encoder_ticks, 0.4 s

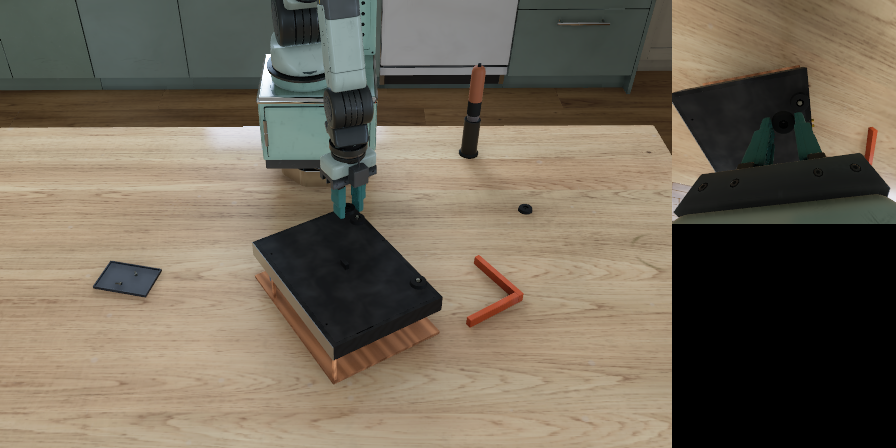R joints -14 32 1 129 -2 19 -14, 355 66 151, 0 0 -100, -52 85 0, 31. Camera 1460 63 1033, -77 -1 -64, -1 100 -1
1890,2416,2064,3512,2024,2264,1884,31

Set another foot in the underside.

2037,2451,2062,3426,2025,2317,1808,27
